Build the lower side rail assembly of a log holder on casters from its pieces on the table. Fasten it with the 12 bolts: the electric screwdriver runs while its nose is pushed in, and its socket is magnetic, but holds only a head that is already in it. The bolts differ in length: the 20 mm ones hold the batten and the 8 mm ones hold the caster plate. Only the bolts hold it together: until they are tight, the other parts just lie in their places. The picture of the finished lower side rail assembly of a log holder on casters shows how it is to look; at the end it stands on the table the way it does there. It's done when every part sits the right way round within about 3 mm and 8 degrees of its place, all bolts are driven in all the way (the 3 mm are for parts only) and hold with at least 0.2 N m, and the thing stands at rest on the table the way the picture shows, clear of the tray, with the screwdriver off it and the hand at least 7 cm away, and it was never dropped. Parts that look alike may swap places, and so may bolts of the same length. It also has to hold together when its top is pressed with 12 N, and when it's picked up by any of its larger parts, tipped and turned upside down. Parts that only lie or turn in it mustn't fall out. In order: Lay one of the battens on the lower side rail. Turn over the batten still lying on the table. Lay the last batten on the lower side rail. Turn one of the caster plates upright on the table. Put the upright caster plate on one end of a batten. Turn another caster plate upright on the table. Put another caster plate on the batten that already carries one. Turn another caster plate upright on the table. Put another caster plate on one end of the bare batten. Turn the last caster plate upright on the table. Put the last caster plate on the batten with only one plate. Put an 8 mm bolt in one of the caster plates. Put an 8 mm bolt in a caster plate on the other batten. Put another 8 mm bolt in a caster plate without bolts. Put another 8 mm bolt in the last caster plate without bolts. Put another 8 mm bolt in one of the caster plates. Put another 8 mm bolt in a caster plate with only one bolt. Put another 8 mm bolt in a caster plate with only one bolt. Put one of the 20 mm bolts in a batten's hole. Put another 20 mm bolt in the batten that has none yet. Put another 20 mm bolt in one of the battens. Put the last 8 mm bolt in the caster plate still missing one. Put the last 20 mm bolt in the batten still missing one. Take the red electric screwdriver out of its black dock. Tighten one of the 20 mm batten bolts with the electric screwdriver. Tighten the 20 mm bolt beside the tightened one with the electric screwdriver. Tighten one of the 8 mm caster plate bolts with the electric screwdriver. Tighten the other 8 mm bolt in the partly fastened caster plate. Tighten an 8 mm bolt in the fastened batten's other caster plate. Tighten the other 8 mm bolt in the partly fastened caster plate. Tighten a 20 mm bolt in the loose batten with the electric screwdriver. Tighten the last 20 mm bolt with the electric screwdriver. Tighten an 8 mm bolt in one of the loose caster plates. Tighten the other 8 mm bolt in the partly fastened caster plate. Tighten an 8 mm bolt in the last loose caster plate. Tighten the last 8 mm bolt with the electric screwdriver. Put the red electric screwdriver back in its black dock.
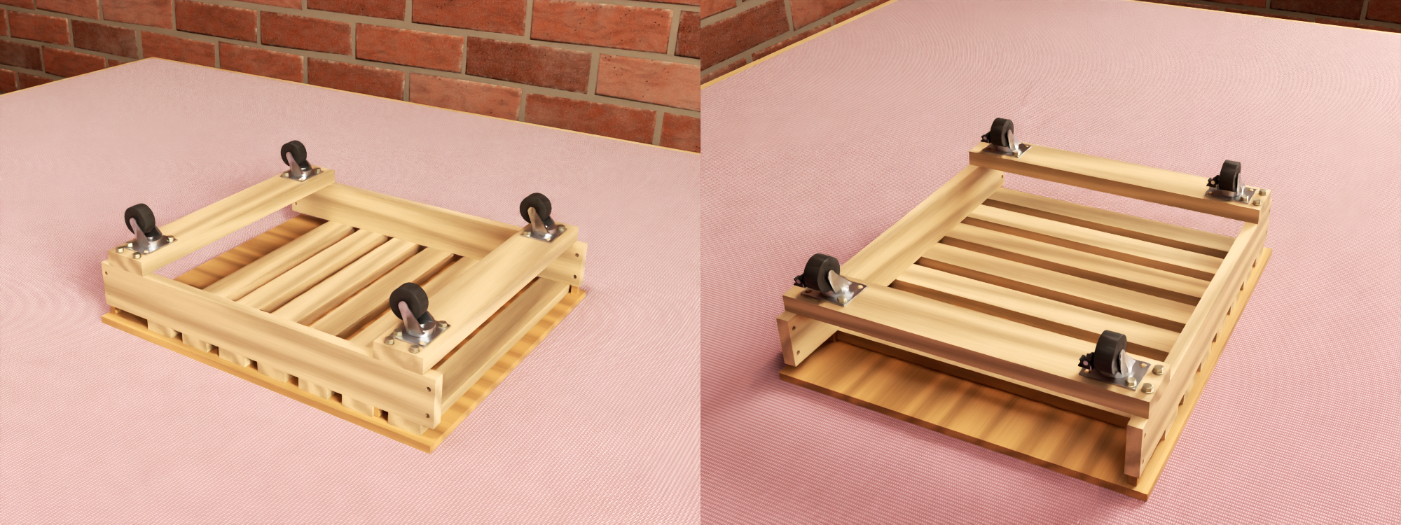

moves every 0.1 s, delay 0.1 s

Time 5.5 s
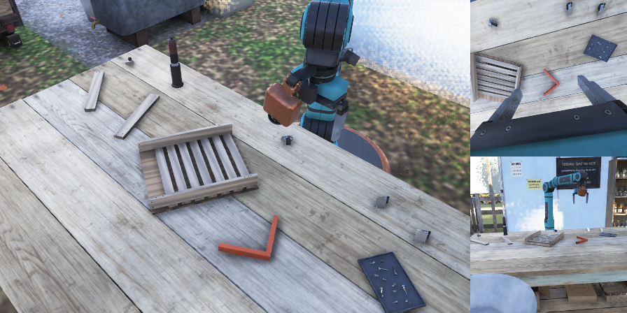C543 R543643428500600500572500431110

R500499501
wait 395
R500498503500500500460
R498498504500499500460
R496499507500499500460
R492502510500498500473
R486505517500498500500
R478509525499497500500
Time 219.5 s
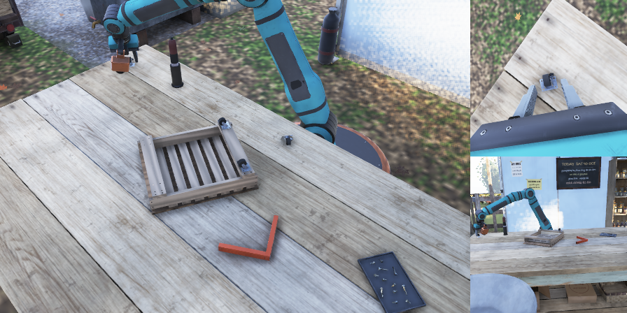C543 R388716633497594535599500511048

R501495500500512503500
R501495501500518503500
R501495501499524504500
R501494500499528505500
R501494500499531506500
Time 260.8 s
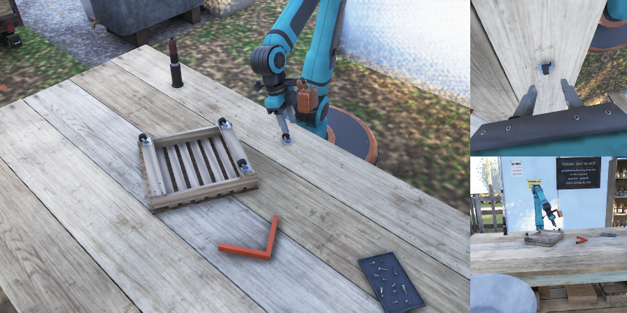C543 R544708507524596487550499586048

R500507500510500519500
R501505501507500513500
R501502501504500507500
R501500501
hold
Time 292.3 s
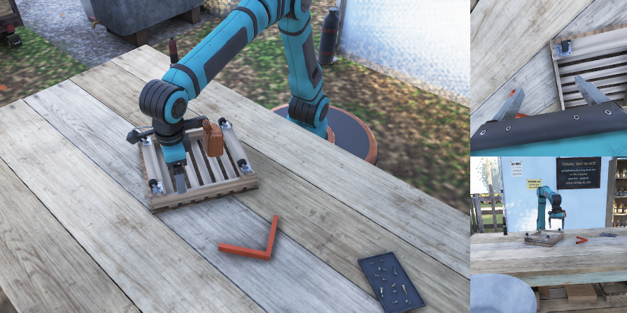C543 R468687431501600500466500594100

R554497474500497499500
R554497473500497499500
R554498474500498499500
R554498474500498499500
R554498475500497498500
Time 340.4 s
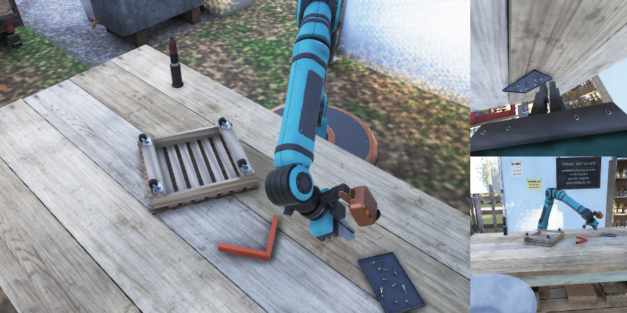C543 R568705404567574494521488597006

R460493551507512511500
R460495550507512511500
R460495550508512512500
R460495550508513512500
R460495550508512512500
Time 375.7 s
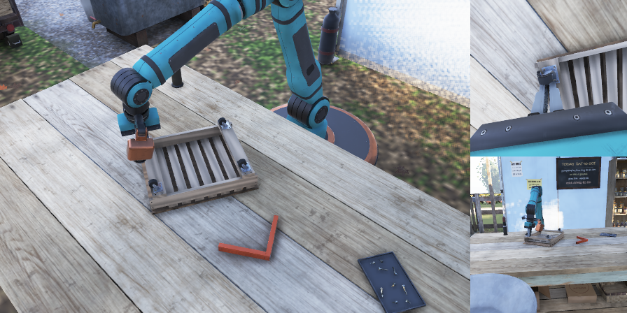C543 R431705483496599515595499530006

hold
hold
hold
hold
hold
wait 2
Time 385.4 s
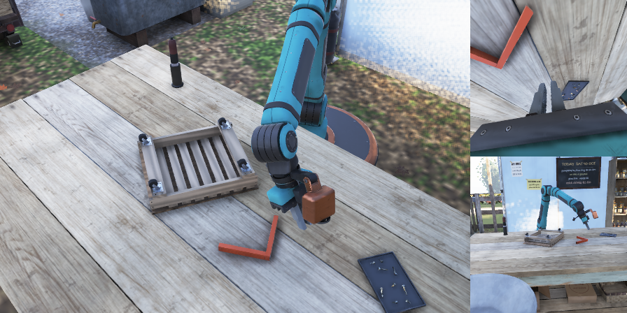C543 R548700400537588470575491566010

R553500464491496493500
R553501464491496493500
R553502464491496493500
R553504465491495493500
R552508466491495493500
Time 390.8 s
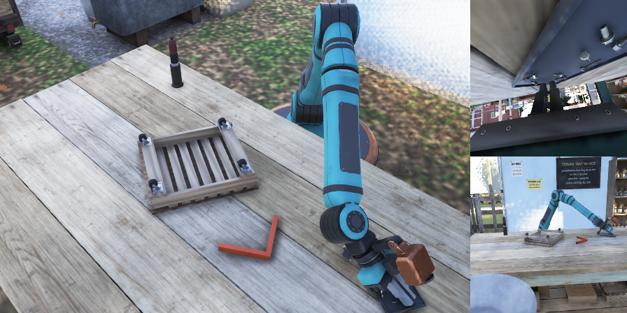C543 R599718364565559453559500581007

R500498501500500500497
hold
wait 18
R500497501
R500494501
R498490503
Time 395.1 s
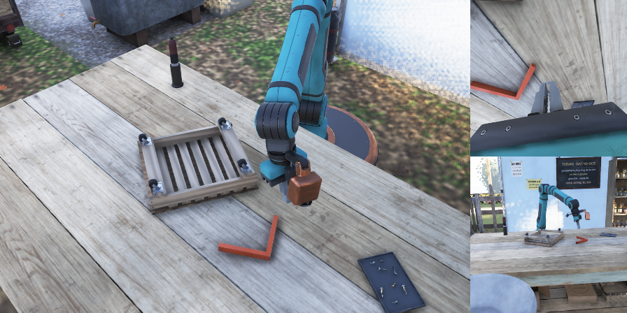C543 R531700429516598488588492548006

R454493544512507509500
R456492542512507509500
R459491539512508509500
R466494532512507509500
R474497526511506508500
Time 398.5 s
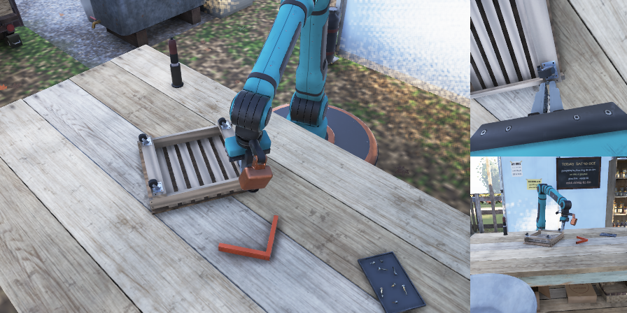C543 R507701453495599515595500530006

R499501506
R499501505
R499501504
R499501503
hold
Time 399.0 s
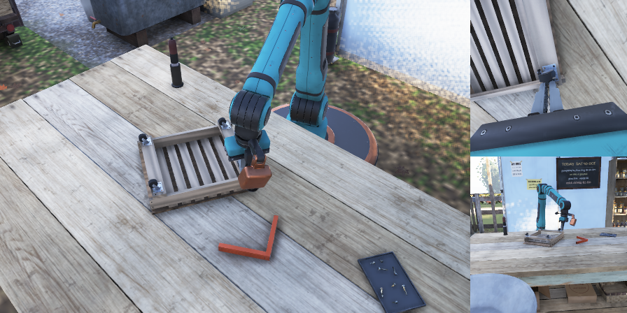C543 R506703454495599515595500530006

R500500502
hold
R500500501
hold
hold
hold
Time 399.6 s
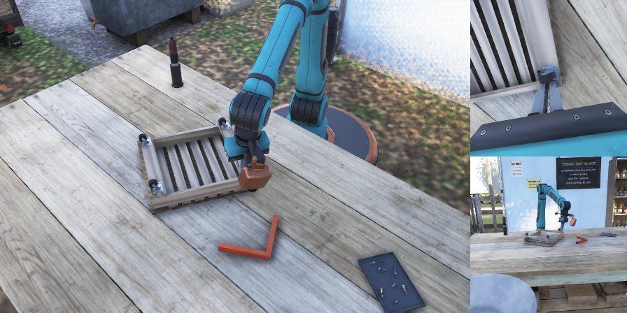C543 R506703454495599515595500530006

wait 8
R500500501
hold
R500500501
R500500501
hold
hold
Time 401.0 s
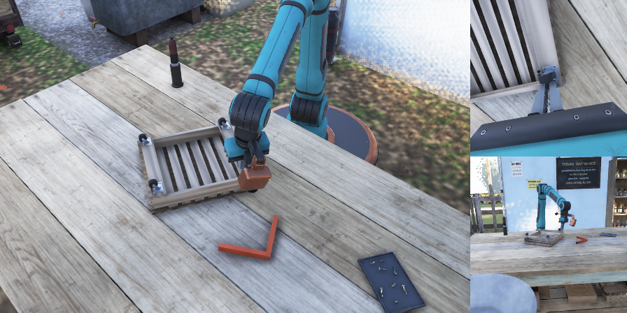C543 R506704454495599515595500530006

R500500501
hold
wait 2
R500500501
hold
hold
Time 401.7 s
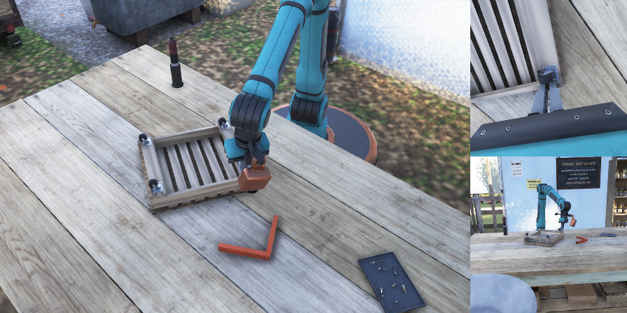C543 R506704454495599515595500530006

R501499501
hold
hold
R500499501
hold
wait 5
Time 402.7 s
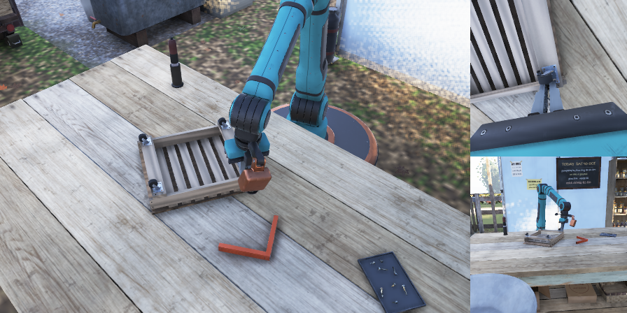C543 R506705454495599515595500530006

hold
R500499501503500501500
R501499501507500502500
R501499500510500503500
R501498501510500503500
hold
R500498501503500501500
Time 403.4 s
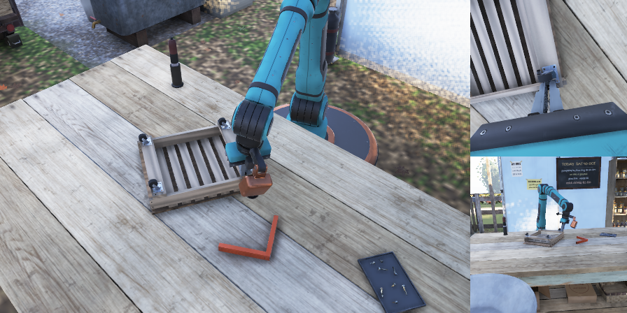C543 R506705454492596526595500531006

hold
R500498501500500500504
hold
hold
R500499501
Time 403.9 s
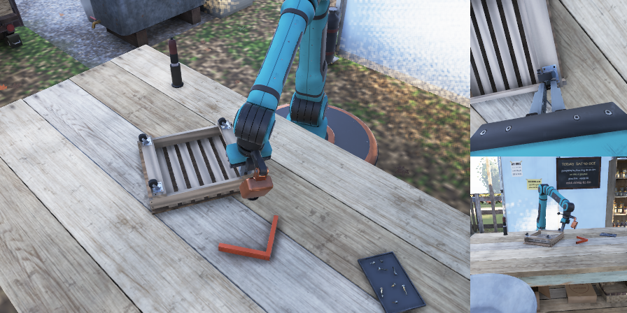C543 R507704454491596528595500531010

hold
R501498500
R501496500
R501493498
R501491497
R501491496
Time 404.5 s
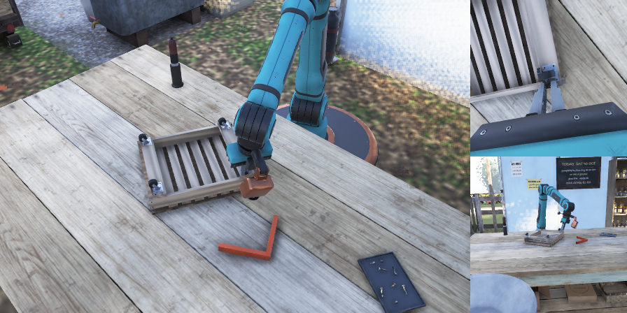C543 R507703453491596528595500531010

R501492497
R501494499
hold
hold
hold
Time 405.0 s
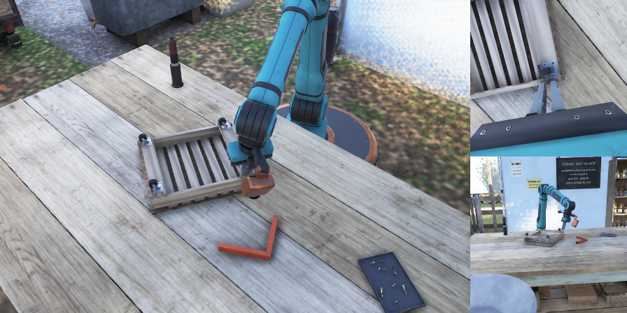C543 R507701452491596528595500531010

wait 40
R500497501
R500495501
R502492500499501500500
R504489498497503501500
R511491492494506502500
R521496483490508503500
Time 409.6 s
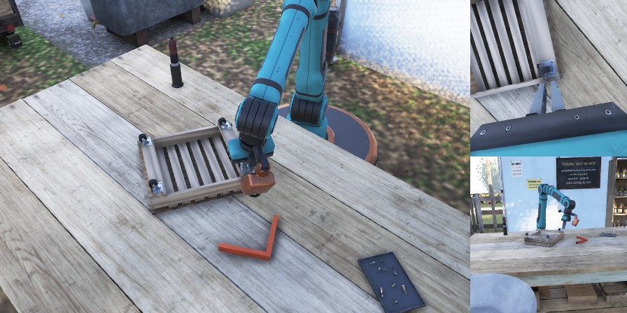C543 R509698451491596525596502527010

R531502473487511504500
R538504466484513505500
R543504462483515506500
R545502461482515506500
R546501460482515505500
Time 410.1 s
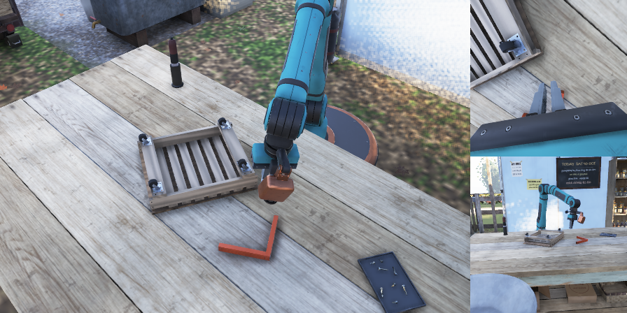C543 R526700435485599505599514505010

R546499460481515505500
R546499460481515505500
R547498460482515505500
R546499460482515505500
R546499459482515506500
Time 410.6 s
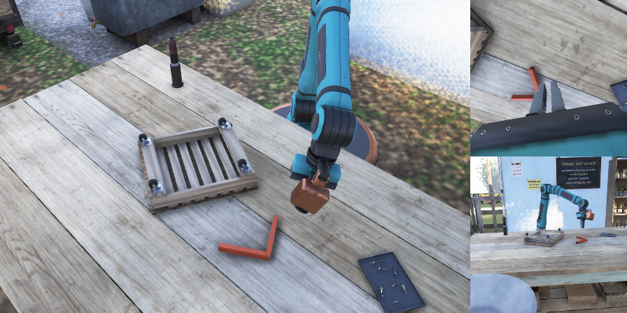C543 R546700416475595482595520476010

R546500460481515506500
R546500460482515505500
R546500461482515505500
R547501460482515505500
R547502460482515506500
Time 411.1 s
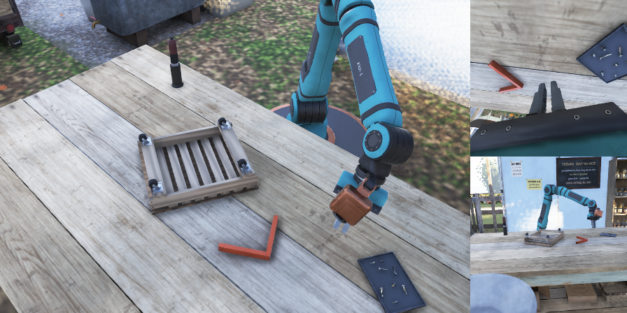C543 R567701397460585465584519449010

R546505460482515506500
R543509462482515506500
R540515465482514506500
R534519471482514505500
R527520478484513505500
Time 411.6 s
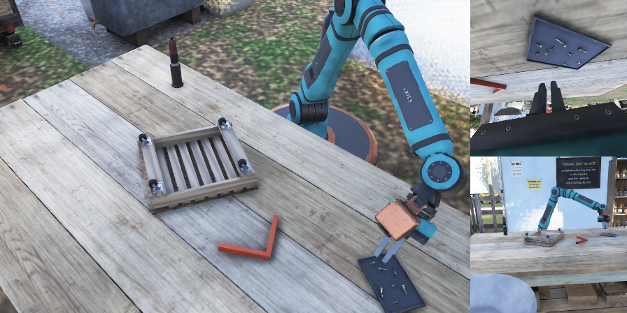C543 R586706380443569455568509427010

R518517485487511504500
R512514490490508503500
R507511495494505502500
R504509498497502501500
R501507500
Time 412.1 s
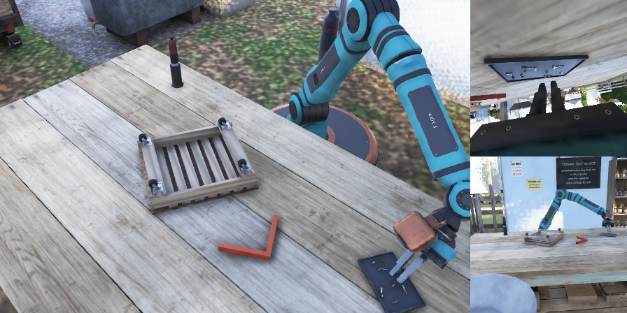C543 R592713375434559454558500418010

R499505501
R499503501
hold
hold
hold
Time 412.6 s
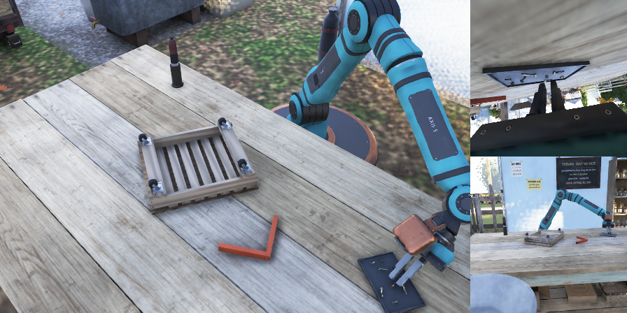C543 R592715375434559453558500419010

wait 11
R500500501
R500502501
R500504501
R500503501
R500502501
R500502501
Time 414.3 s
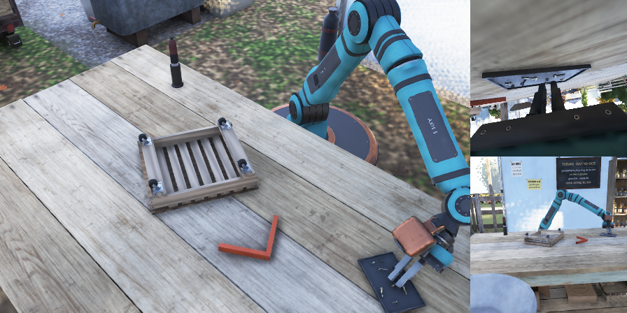C543 R592717375434559454558500419010

hold
R500501501
hold
R500500501
hold
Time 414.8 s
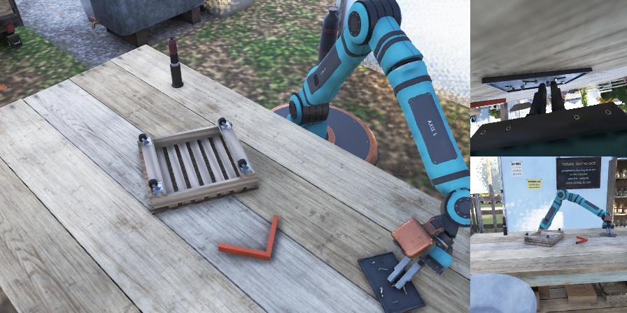C543 R592718375434559454558500419010

hold
hold
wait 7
R500498501500500500497
hold
hold
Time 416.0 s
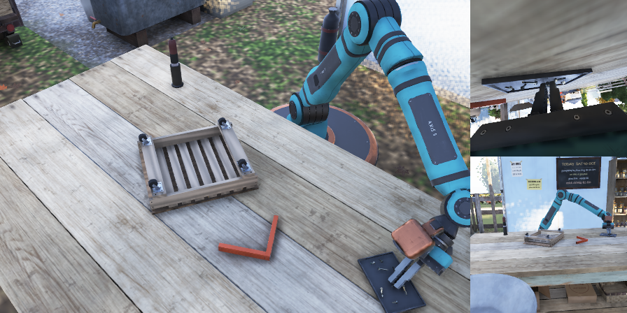C543 R592719375434559454558500419007

hold
R500498501500500500497
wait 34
R500497502
R500495502
R499490504499501499500
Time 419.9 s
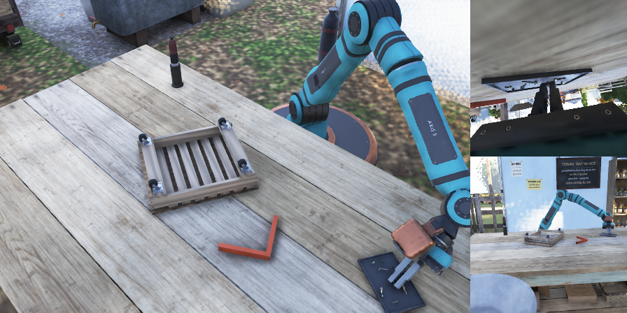C543 R592718375434560454558501419006

R497486506498502498500
R492480513497503495500
R486473522496505493500
R481465531495506490500
R477461538495508488500
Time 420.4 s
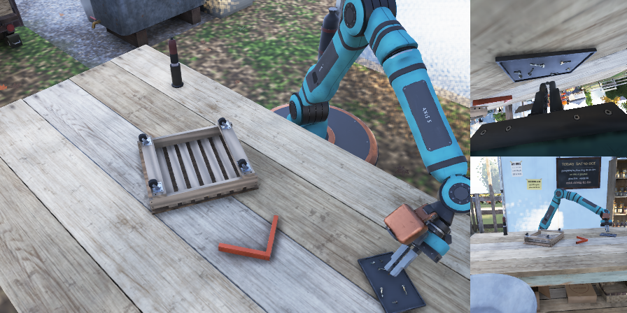C543 R588709382437563454553492416006

R474460541495509487500
R472461543495509487500
R471464544495509488500
R469466545495510488500
R467471546496510488500
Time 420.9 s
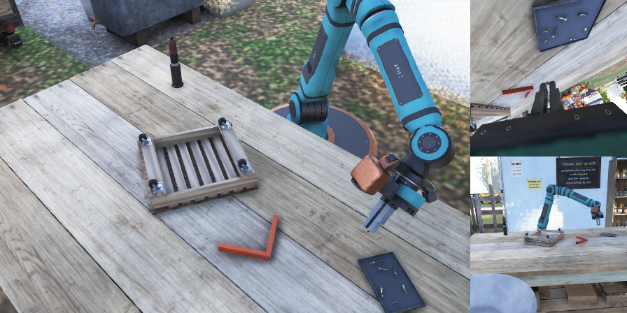C543 R575692401444571457537475411006

R465476547496510488500
R463482549496510488500
R462485549496511488500
R461489549496511488500
R461492548496511488500
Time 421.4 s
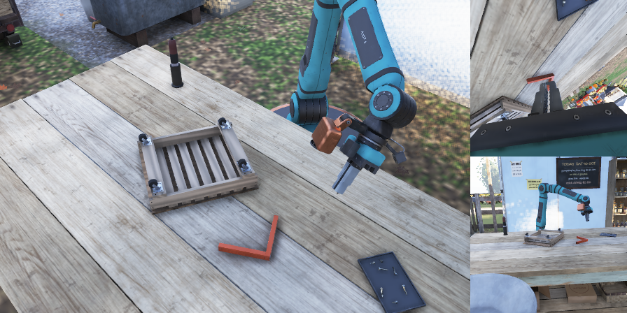C543 R558684423452578460516463408006

R459494548497511488500
R458495548497512488500
R457497548498512489500
R457498548498512489500
R456499546498512489500
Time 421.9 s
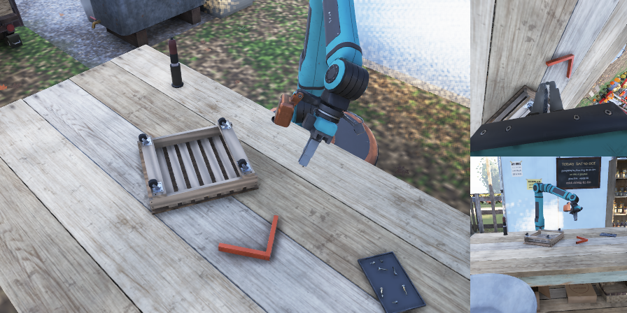C543 R539683444460584464492458410006

R455498545498512489500
R453498543498512489500
R452497542498512489500
R451499540499513490500
R450500539499513490500
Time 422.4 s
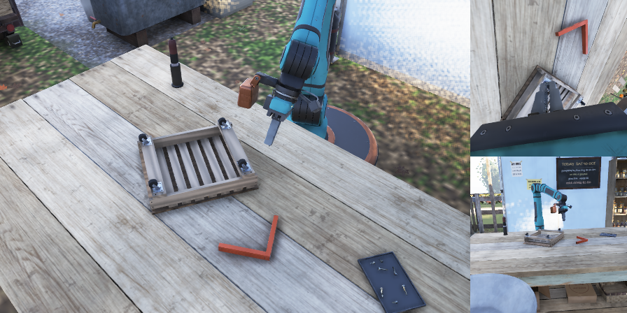C543 R518683464470589467467458416006

R449500536500513490500
R447498535500513490500
R445498533500513490500
R444499531500513490500
R444500529501513490500
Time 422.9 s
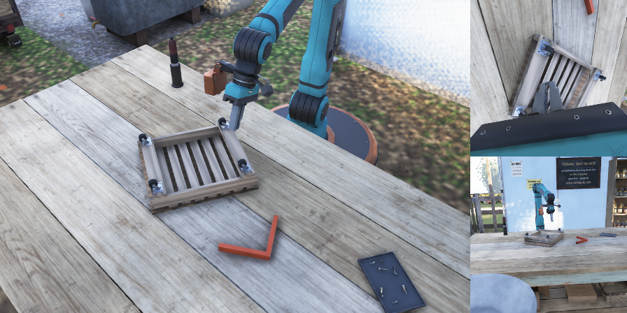C543 R494683480479593471444464425006

R444501527501513491500
R443502525501513491500
R442504523502514491500
R440507520502514491500
R439509518502514491500
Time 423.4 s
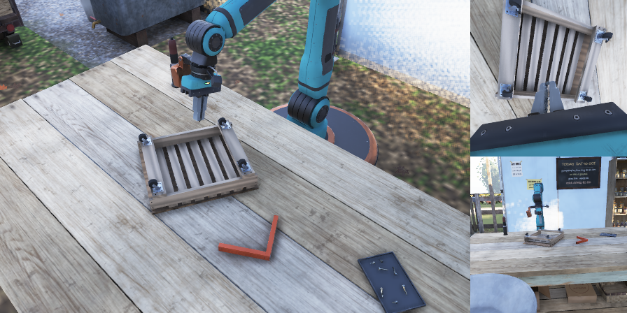C543 R468685491489596476425476439006

R440512516502513491500
R441514514503513491500
R445517510503514491500
R449519507503514491500
R459518504503513492500
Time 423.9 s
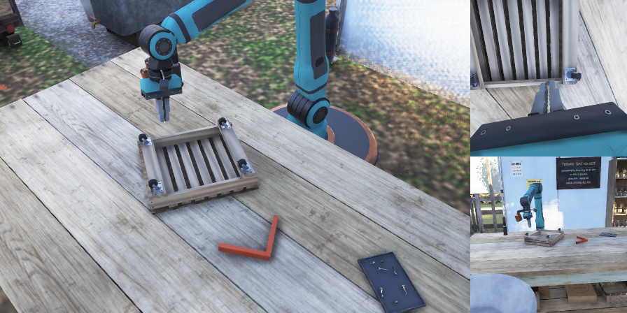C543 R442692497499598480411490456006

R469517502503512493500
R481514500503510494500
R490513498502507496500
R496511497501504498500
R500508497
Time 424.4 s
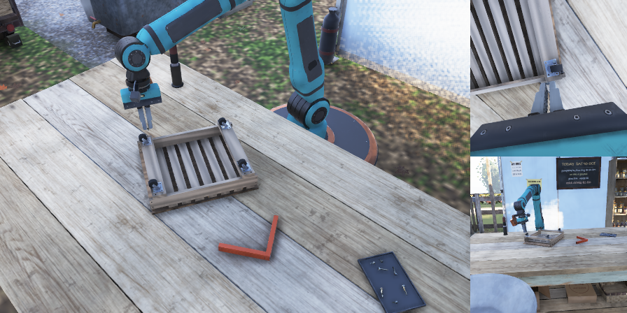C543 R432699497505598483405500469006

R501506498
R502504498
R501502499
hold
hold
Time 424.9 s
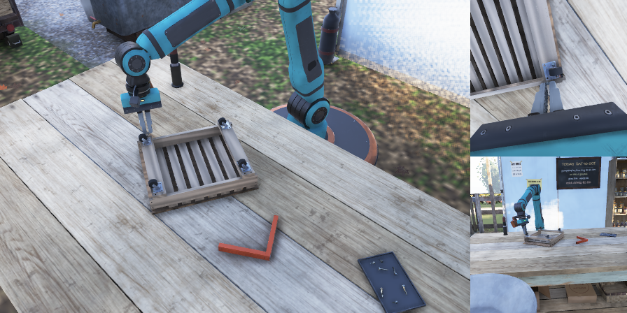C543 R432701496505598483405500470006

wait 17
R502500498
R503501496
R503502495
R503501496
R502501498
